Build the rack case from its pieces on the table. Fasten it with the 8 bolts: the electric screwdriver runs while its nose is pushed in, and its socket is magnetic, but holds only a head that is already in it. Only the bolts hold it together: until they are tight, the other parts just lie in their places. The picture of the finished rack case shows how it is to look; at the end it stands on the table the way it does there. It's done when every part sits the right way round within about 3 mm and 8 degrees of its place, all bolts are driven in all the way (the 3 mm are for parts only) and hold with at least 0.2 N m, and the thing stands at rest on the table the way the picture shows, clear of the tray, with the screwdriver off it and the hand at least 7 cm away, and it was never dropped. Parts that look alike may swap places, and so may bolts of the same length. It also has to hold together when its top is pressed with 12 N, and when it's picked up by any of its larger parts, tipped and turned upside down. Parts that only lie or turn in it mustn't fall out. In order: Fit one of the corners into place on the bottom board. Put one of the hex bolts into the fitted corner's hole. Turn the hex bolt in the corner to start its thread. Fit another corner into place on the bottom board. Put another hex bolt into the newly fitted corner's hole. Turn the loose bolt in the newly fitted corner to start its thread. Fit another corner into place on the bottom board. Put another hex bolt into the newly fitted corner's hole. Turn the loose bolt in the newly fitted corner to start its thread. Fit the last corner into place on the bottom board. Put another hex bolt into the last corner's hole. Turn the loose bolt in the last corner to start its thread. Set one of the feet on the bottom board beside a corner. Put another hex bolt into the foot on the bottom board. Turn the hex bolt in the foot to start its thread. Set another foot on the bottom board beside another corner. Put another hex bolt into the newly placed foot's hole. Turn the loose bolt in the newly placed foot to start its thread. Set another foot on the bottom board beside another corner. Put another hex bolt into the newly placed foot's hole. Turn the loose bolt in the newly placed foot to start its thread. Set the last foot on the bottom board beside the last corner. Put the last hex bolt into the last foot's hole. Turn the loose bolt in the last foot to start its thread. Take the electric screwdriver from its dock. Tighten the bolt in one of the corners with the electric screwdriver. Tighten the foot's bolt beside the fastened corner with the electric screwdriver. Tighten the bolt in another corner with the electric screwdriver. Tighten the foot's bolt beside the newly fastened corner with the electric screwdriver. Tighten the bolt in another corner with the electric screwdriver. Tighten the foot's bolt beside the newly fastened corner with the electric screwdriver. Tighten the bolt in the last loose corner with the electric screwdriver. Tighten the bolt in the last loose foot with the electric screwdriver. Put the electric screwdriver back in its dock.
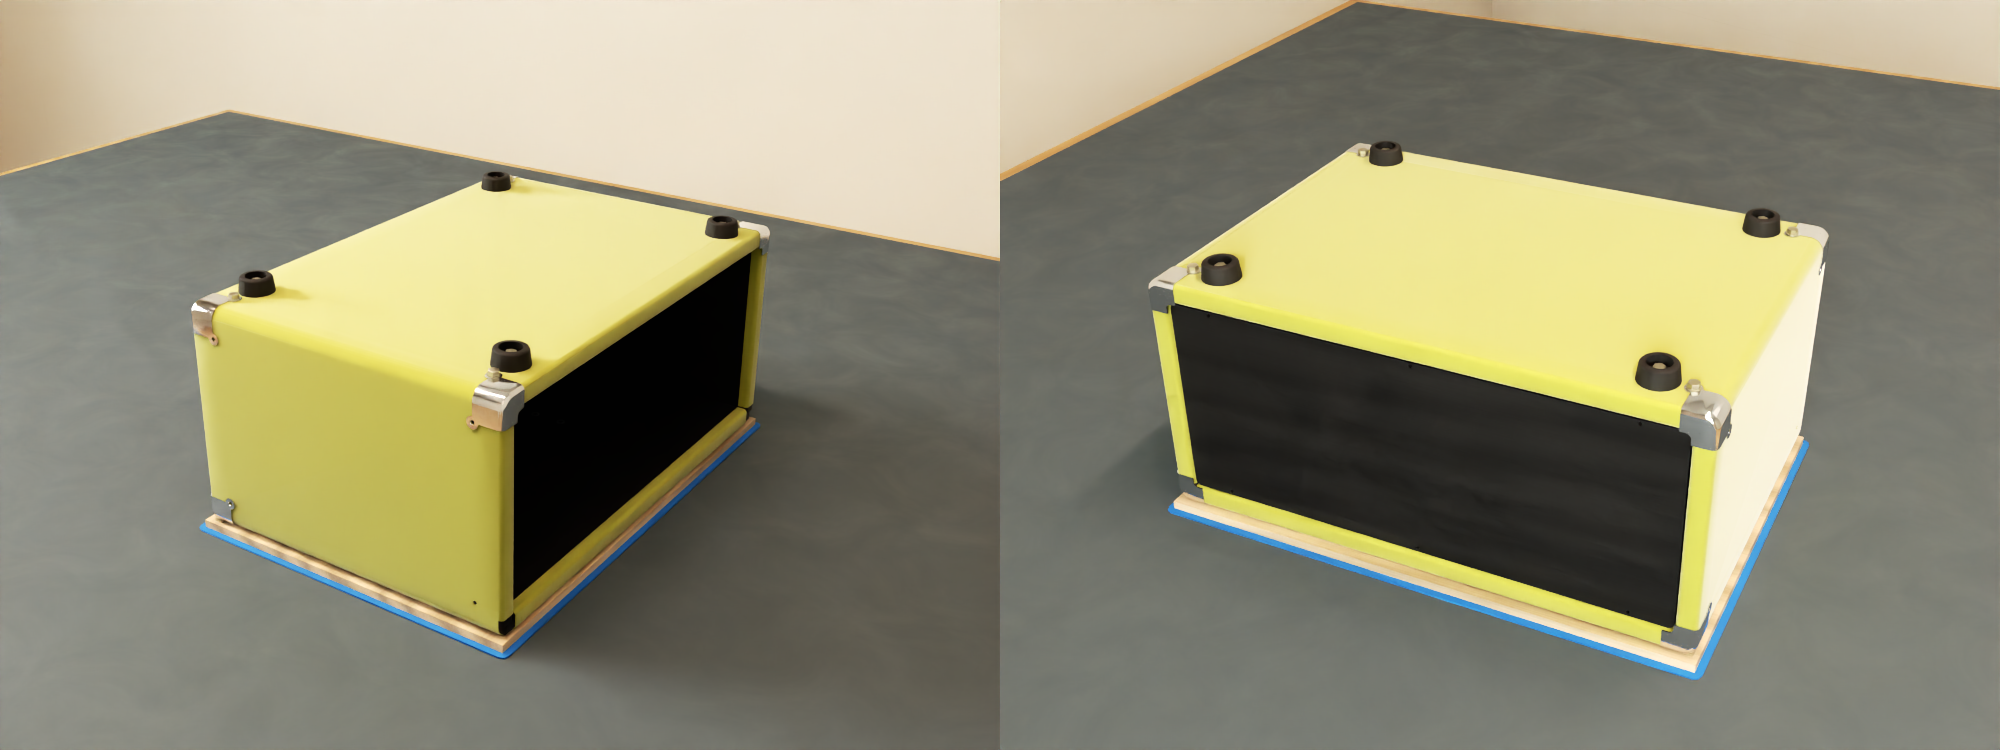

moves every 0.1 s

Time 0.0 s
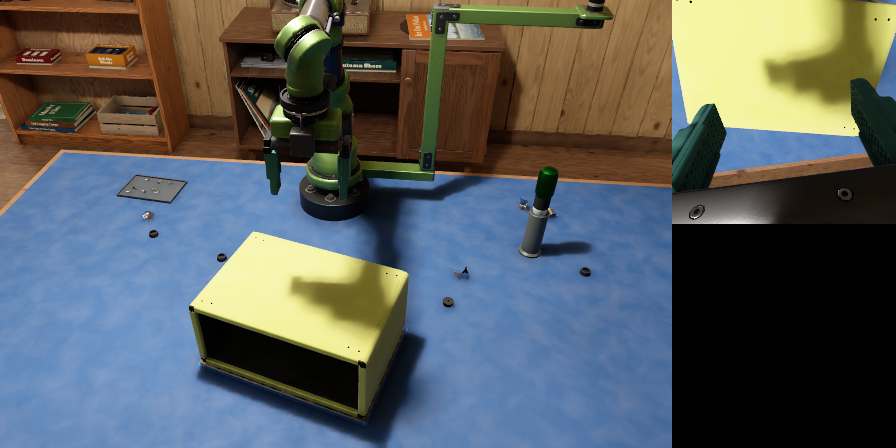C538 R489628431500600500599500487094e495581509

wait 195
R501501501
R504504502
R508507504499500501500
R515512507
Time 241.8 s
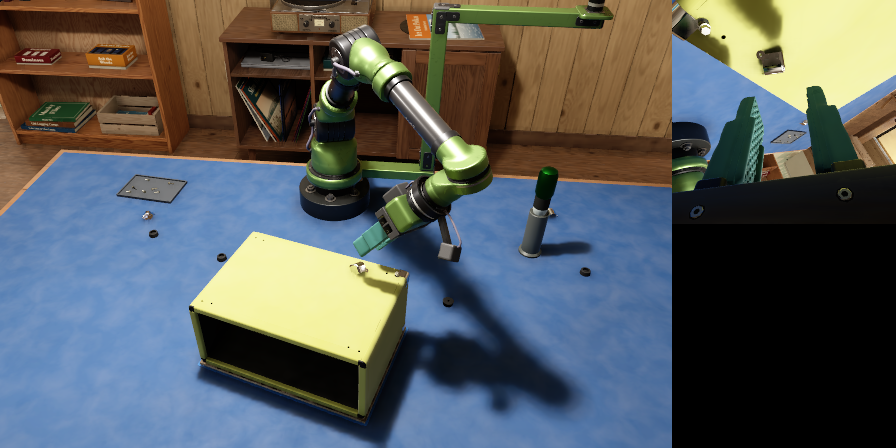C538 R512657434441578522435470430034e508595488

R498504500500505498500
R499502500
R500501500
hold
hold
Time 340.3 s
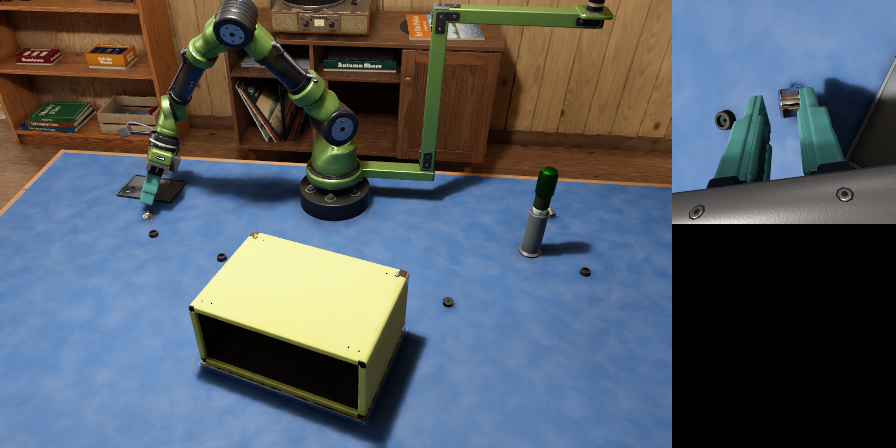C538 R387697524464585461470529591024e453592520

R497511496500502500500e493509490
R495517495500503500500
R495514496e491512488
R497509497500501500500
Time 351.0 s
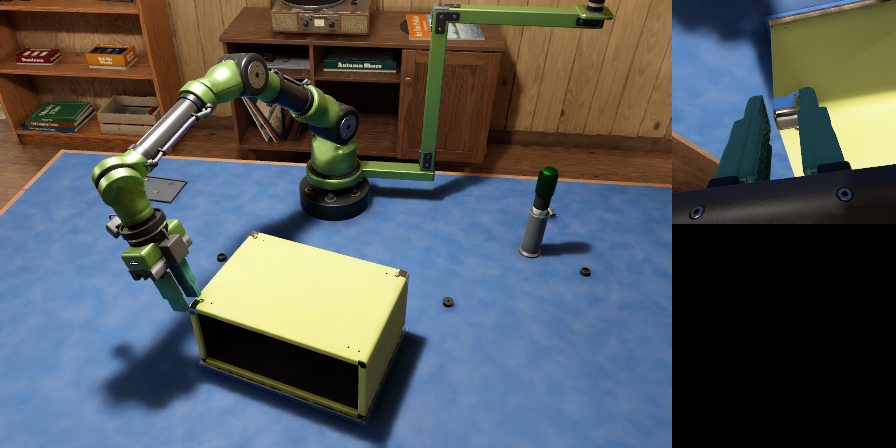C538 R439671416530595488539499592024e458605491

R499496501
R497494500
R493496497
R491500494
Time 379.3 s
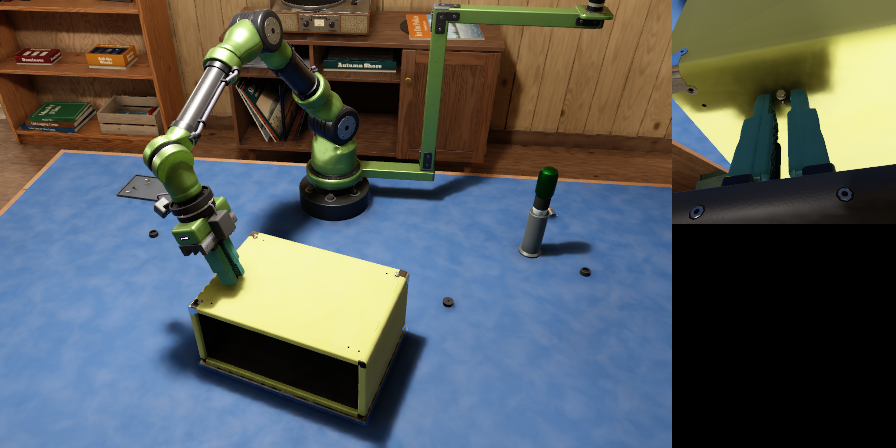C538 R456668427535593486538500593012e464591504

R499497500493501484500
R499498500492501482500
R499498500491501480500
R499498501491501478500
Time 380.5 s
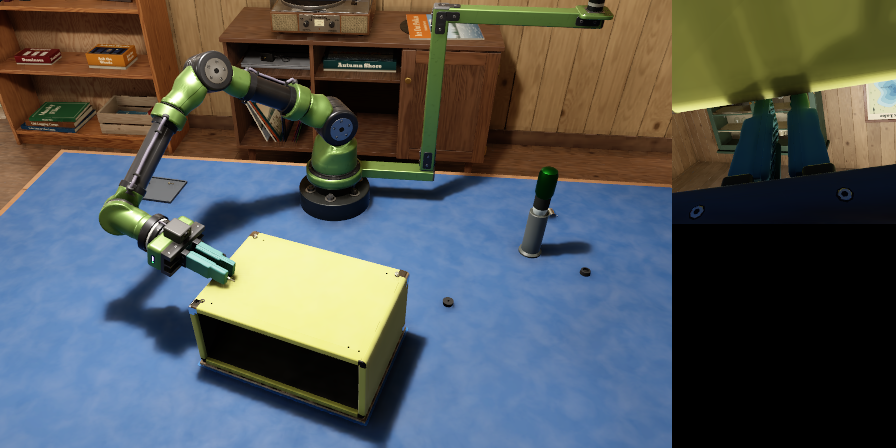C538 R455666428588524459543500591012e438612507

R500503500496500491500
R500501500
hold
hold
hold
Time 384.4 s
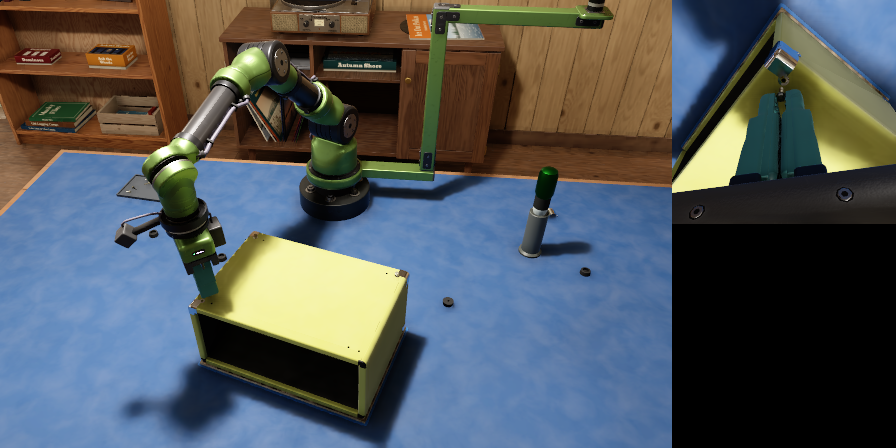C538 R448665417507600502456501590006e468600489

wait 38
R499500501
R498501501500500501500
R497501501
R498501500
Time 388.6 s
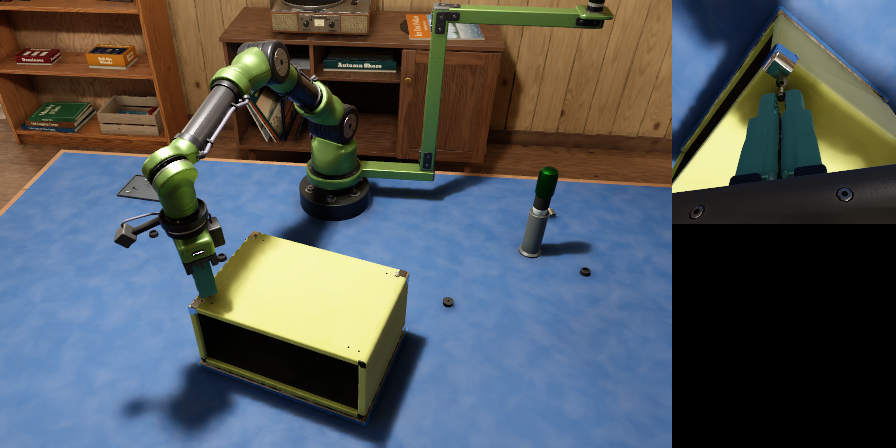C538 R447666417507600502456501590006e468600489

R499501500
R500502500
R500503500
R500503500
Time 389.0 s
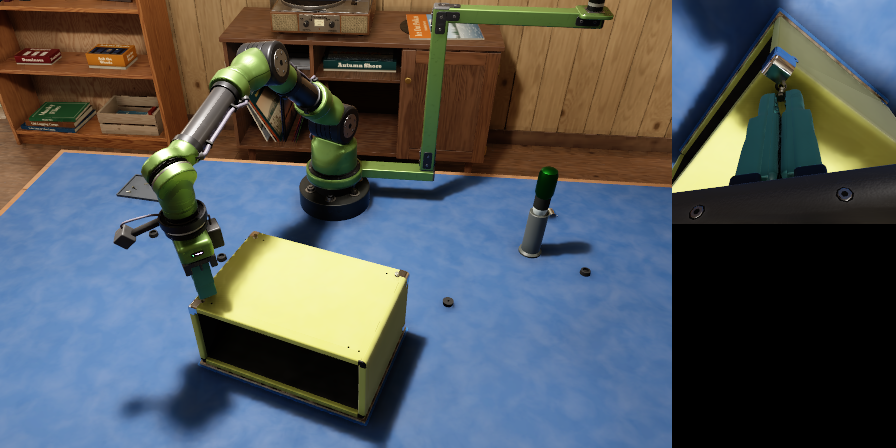C538 R447666417507600502456501590006e468600489

R500503500
R500503500
R500503500
R500503500
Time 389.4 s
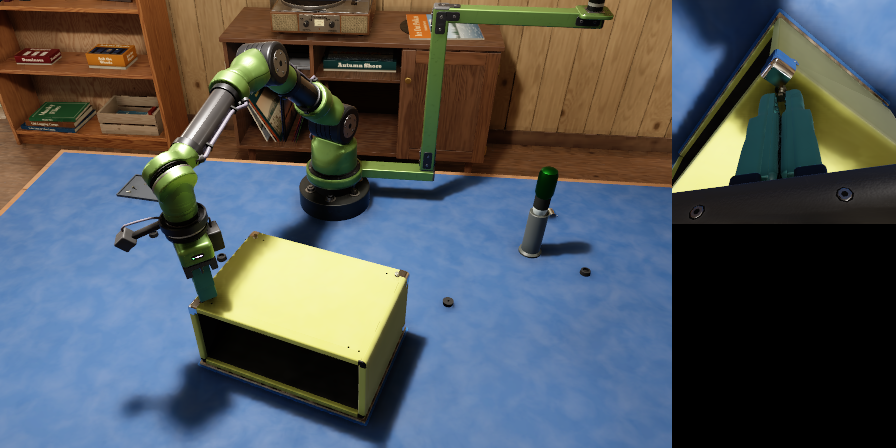C538 R447668417507600502456501590006e468600489

hold
hold
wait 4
R501500500501500500500
R501501500502500500500
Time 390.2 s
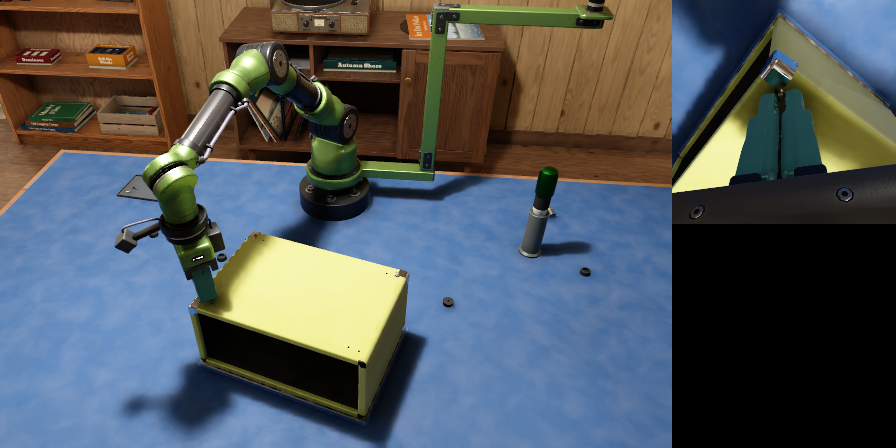C538 R447668417507600502456501590006e468600489

R501503500502500500500
R500504500
R500503500
hold
R500503501
hold
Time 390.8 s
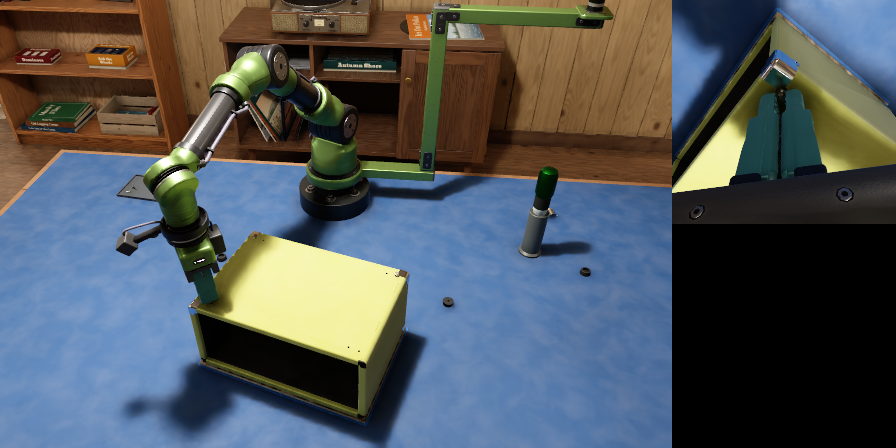C538 R447669417506600504456499590006e468601488

R499503501
hold
hold
R499502500
hold
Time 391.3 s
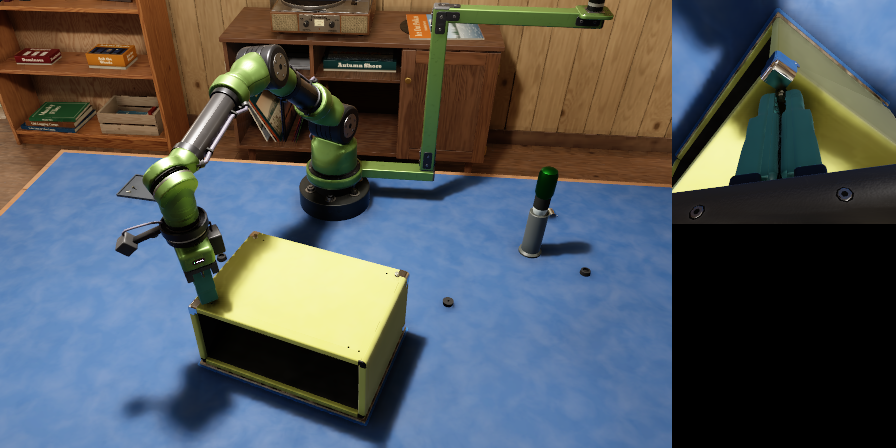C538 R447669417507600504456499590006e468601488

R499502499
hold
R500502499
hold
hold
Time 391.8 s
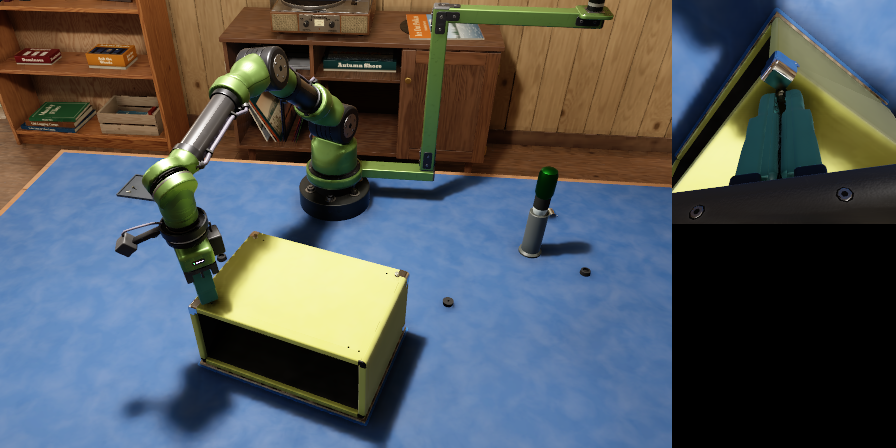C538 R447669417507600505457499590006e468602487

R501502499
R501502500
hold
R501502501
hold
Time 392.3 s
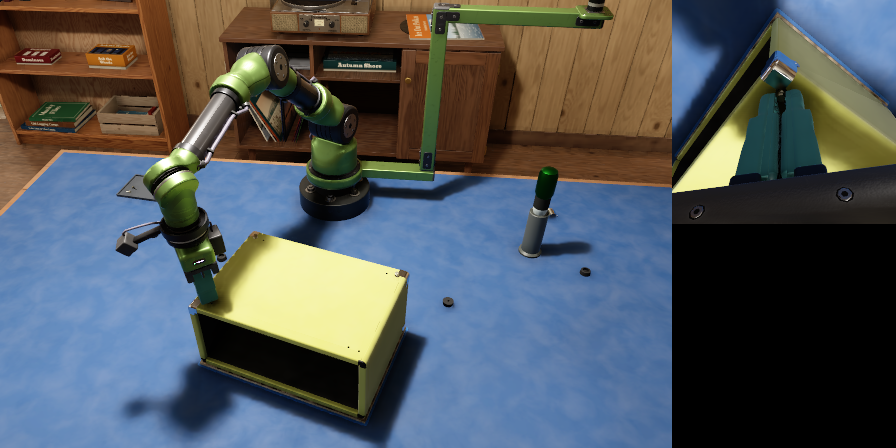C538 R447669417506600504456499590006e468601488

R500502500
hold
hold
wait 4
R500501500500497500500
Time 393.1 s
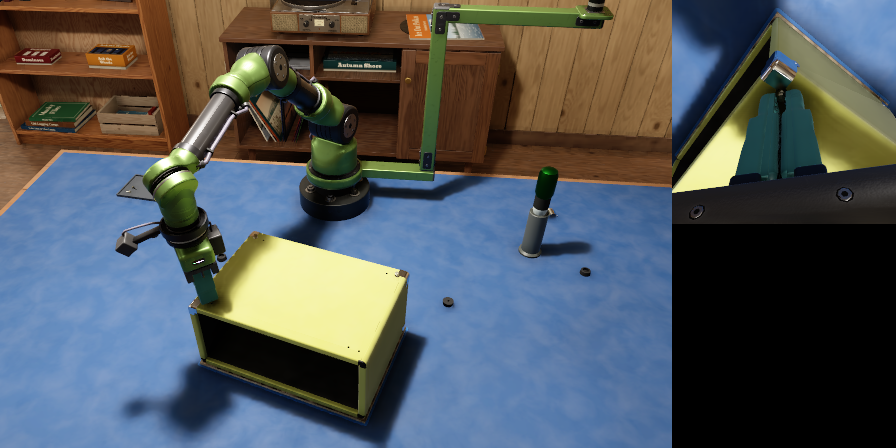C538 R447669417506600504457499590006e468601488

R500501501500492500500
R500501500500501500500
R501501498500523499500
R501501496500541499500
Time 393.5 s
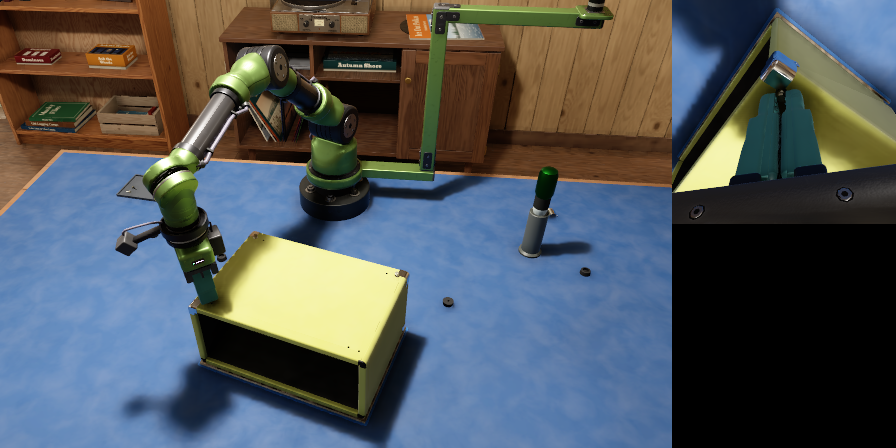C538 R447669417507600503465499594006e468601488

R501501496500548500500
R500501496501549500500
R500501496501549500500
R499501496500549500500
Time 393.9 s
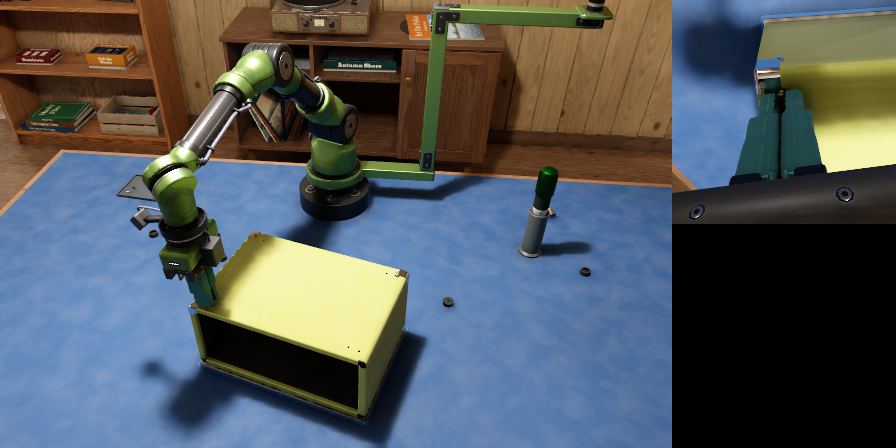C538 R447669415508600499527499596006e471600488

R498501496500548500500
R497501497500548499500
R497501497500548499500
R496501498501548499500
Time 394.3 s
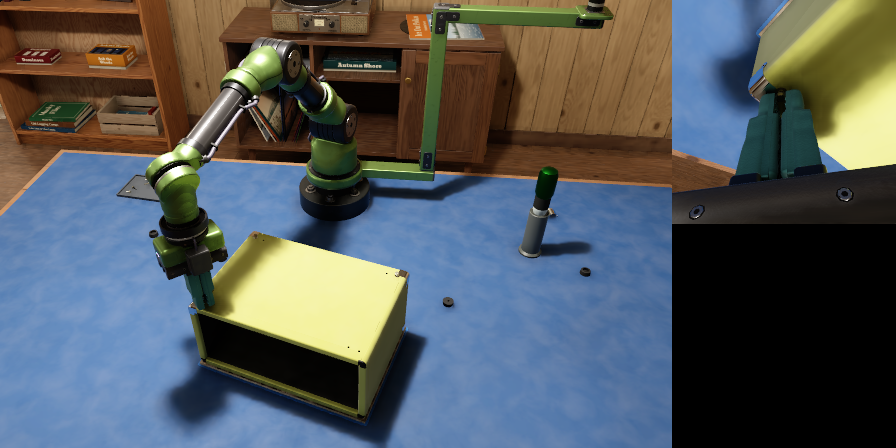C538 R446669413504600493589499546006e474598488

R496501499501548500500
R496501500500548500500e514499496
R496501500500548500500
R496501501500549500500
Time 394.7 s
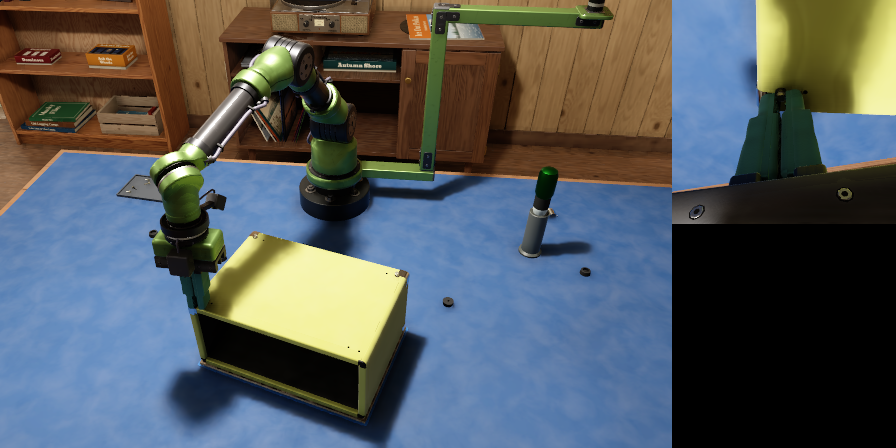C538 R444669413499600492597499476006e480598486

R496501502500549500500
R497501503500548499500
R497501503500548499500
R498501504501548500500
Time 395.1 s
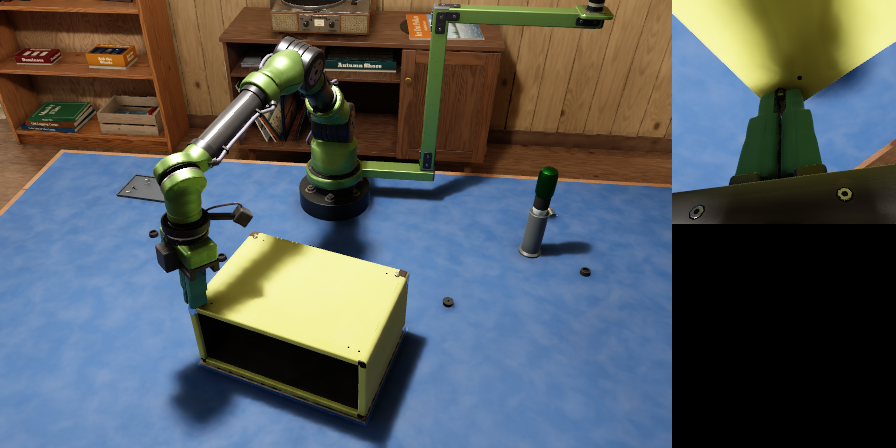C538 R442669414494600495556499417006e484598484

R499501504501548500500
R499501505500548500500
R500501505500548500500
R501502505500548500500
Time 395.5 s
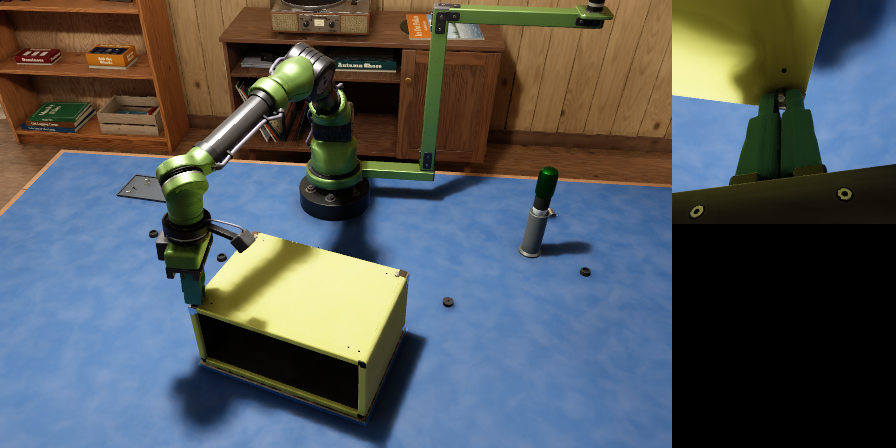C538 R442669416492600500487499401006e488601481

R502502505501548499500
R502502505501548499500
R503502504501548500500
R503502503501549500500
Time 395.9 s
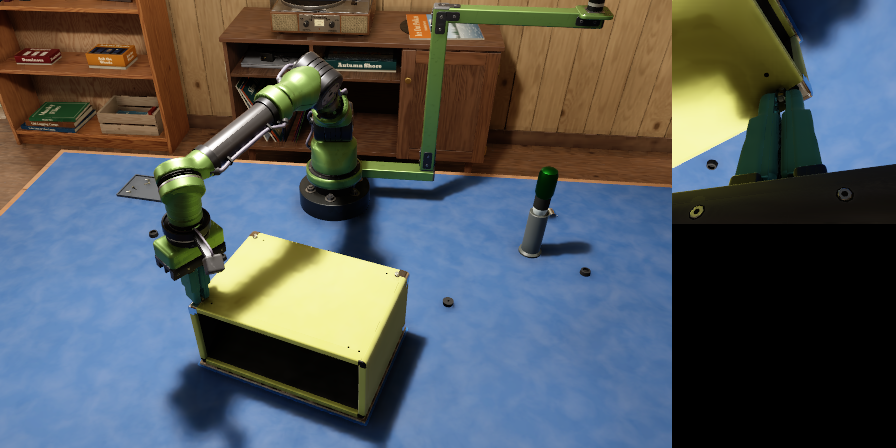C538 R443669418494600505424499435006e491604478

R504502503501549500500
R504502502500548500500
R504502501500548500500
R504502501501548499500
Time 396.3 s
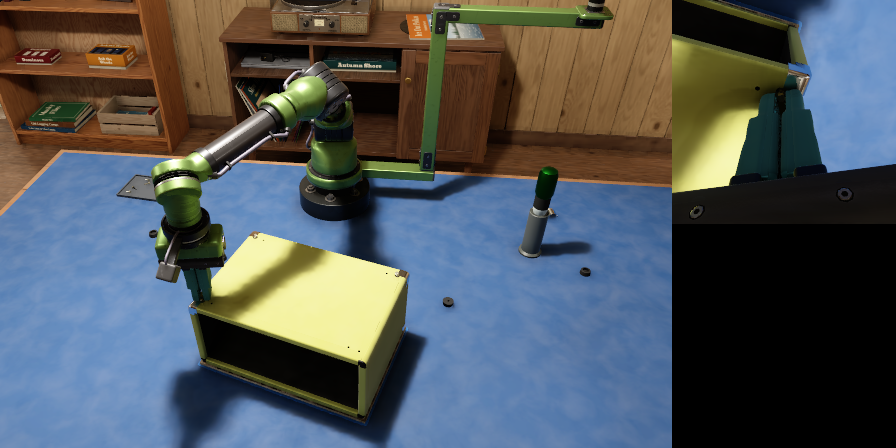C538 R445669419499600507400499502006e493607475

R504502500501548499500
R504502499501548500500
R504502498501548500500
R503502498501548500500e508512492
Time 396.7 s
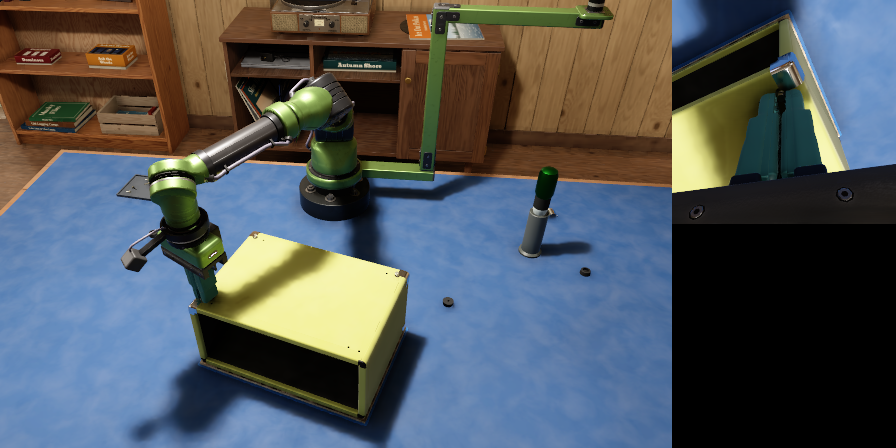C538 R447669418505600506426499568006e495611473

R502501497501548500500
R502501497501539499500e507514492
R501501499501521500500
R500500500500506500500
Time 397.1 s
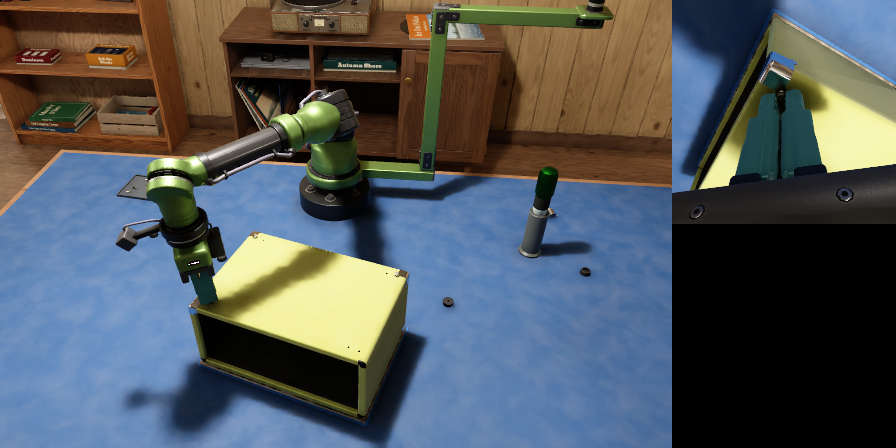C538 R447669417507600503472499596006e498616470

R500498501
R500496501
hold
hold
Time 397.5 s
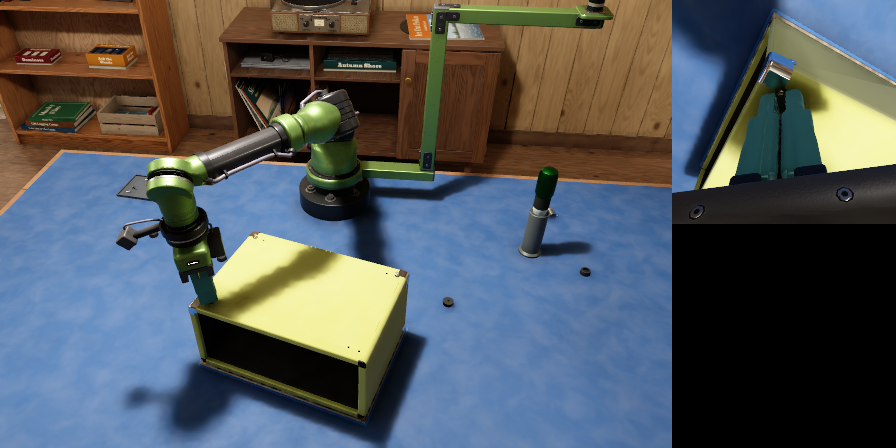C538 R447669417507600503472500596006e498615470

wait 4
R500497500
R500498500501500500514
R500499500500500500506
hold
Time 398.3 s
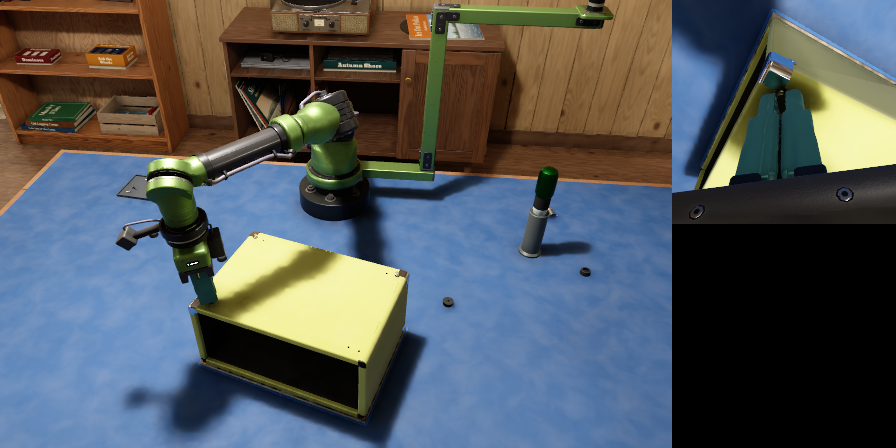C538 R447669417507600503472499596006e498616470

R500499500500499500500
hold
hold
hold
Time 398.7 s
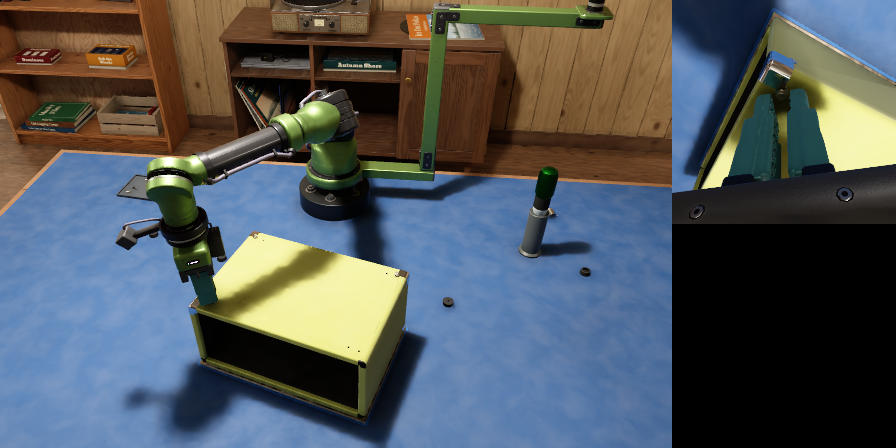C538 R447669417507600503472499596012e498615470

R499500502500485500500
R499500503500464500500e497495503
R498499503500453500500
R497500503500450500500
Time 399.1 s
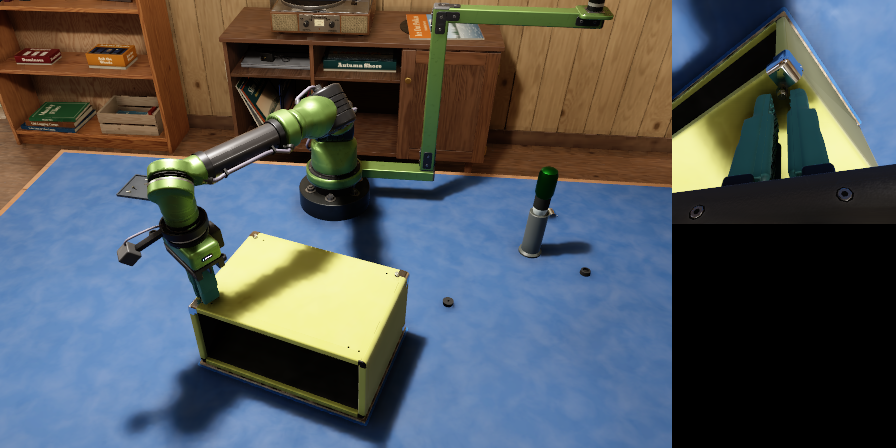C538 R447669418505600506427499568012e496613471

R496500503500450501500
R496501502500450501500
R496500501500449500500
R495500501500449500500
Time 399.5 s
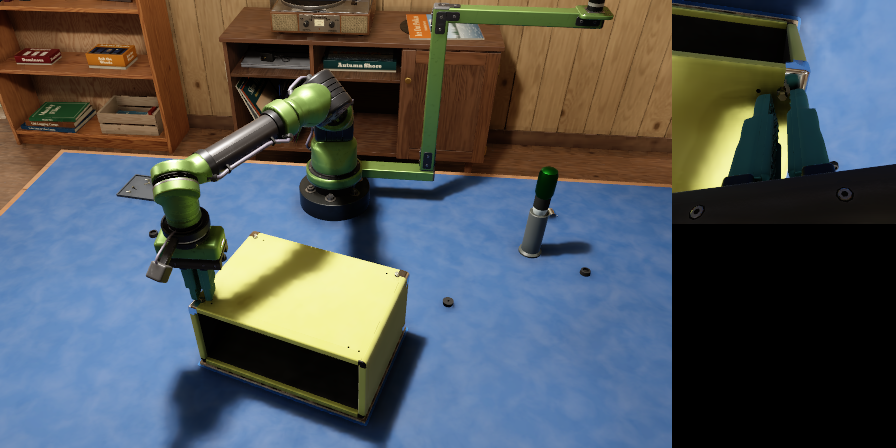C538 R445669419499600508400499498012e494609474

R495500500500450500500
R496500498500450500500
R496500497500450500500
R496500497500450500500
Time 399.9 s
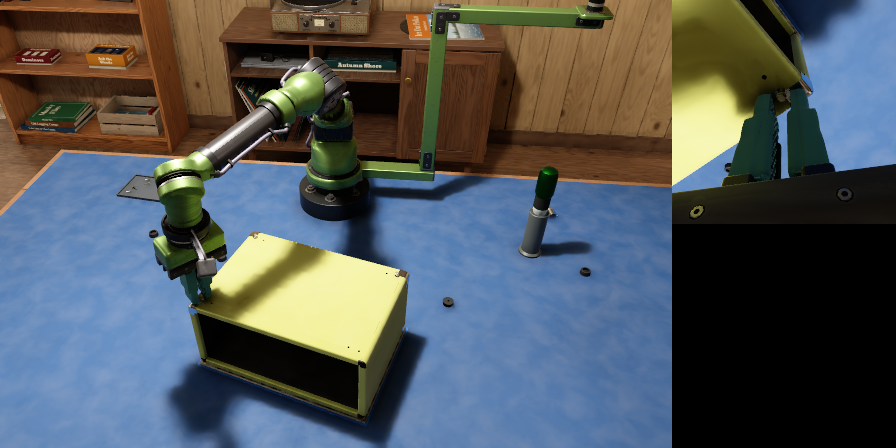C538 R443669418494600506429499430012e492605477

R497499496499450500500
R498500496499450500500
R499500496500450500500
R500500496500450500500
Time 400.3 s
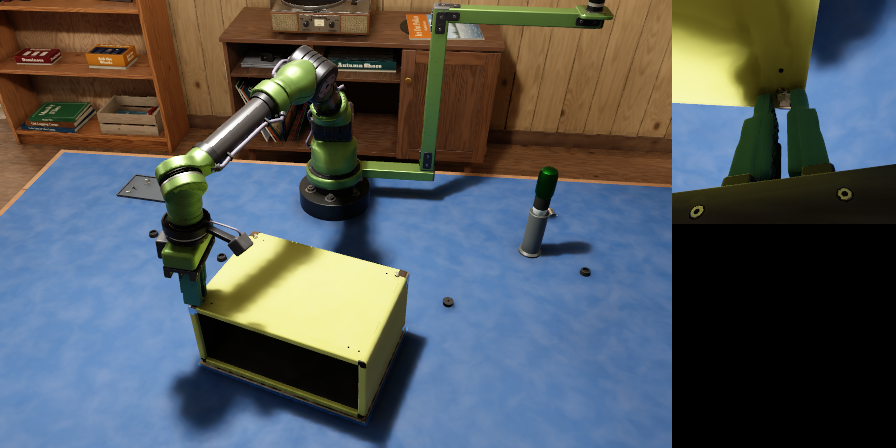C538 R442669416492600500496499400012e489601480

R501500496500449500500
R501500496500449501500
R502500496500450501500
R502500497500450500500
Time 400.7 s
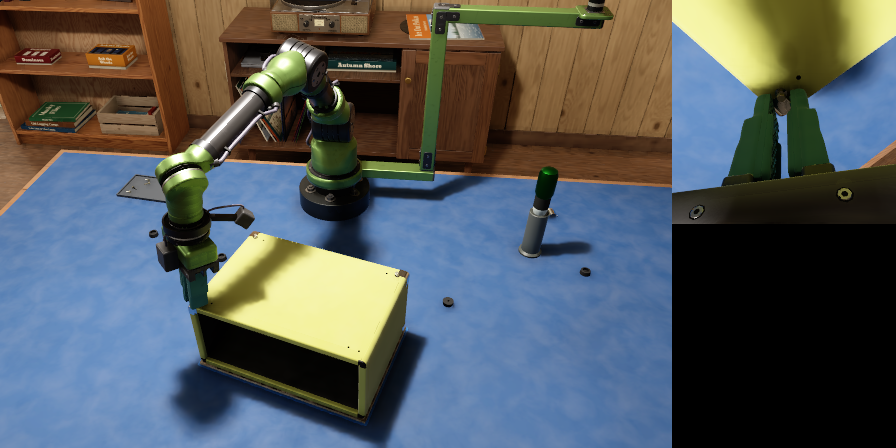C538 R443669414494600494567500425012e485599484

R503500498500450500500
R504500498500450500488
R504500498500465500500
R501500499500485500500
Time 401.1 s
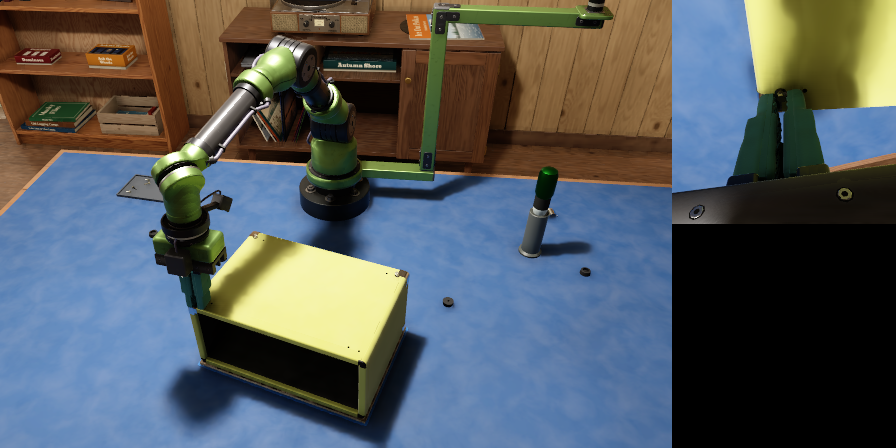C538 R444669413498600492597500476006e480598486

hold
hold
R499500500500516500500
R497499501500536500500
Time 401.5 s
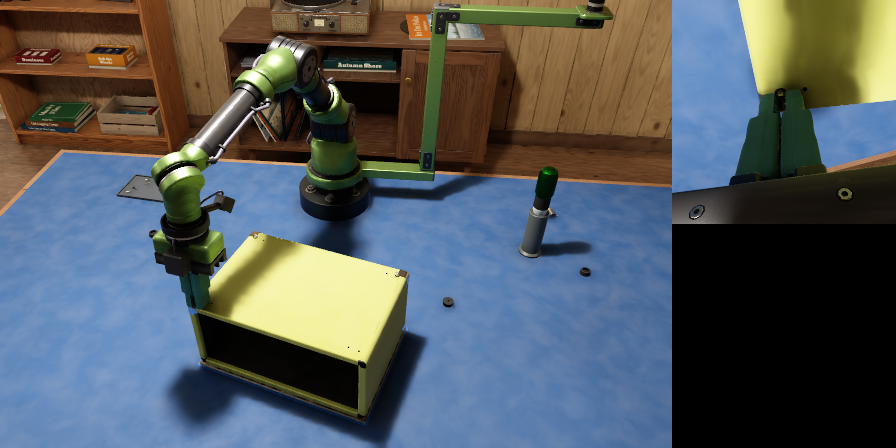C538 R444669413497600493592500461006e481598486

R496499502500547500500e514502495
R496499503500550500500
R497499504500551500500
R497499504500551500500
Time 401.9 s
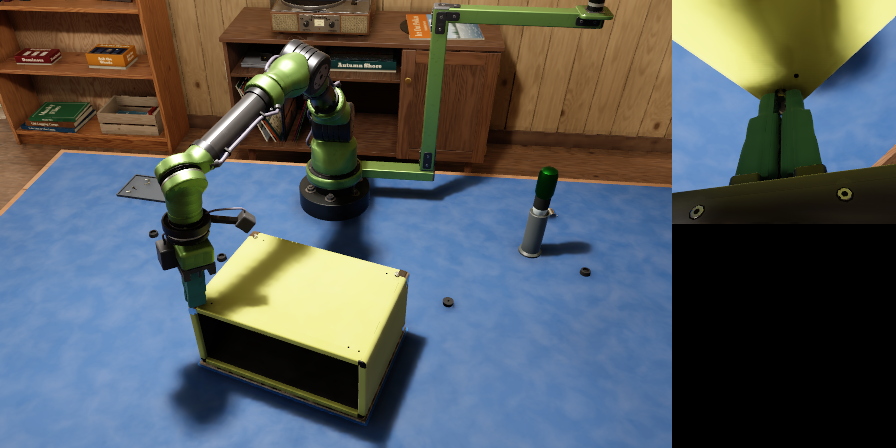C538 R442669415493600496540499408006e486599483

R498499505500550500500
R499499505500550500500
R500500505501550500500
R501500505501550500500
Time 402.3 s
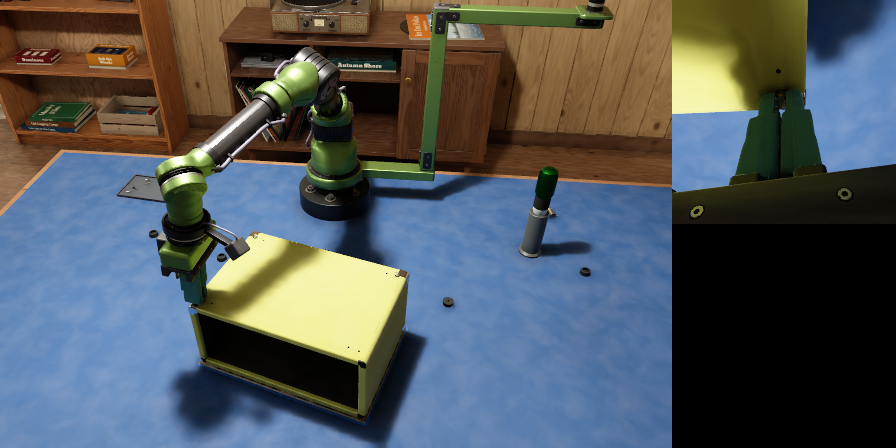C538 R442669417492600502466499406006e490602480

R502500505500551500500
R503499504500551500500
R503499504501550499500
R504499503501550499500
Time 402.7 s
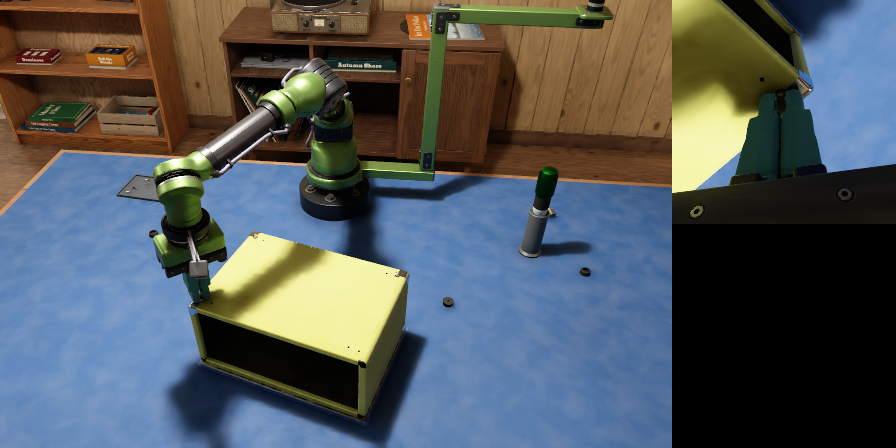C538 R443669418496600506410499455006e492605477

R505499502501550500500
R505499502501550500500
R505499501500551500500
R505499500500551500500e507511493
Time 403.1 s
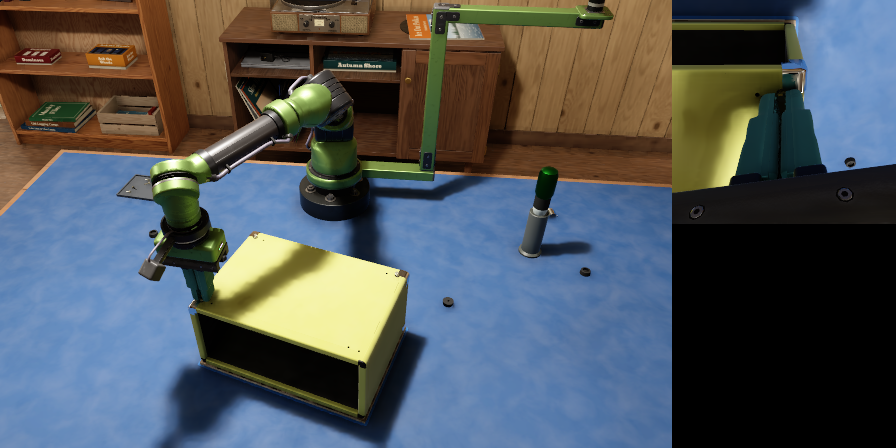C538 R445669418500600507402499520006e495609474

R505499500501550499500
R505499499501550499500
R504499498501551499500
R503499497501550499500
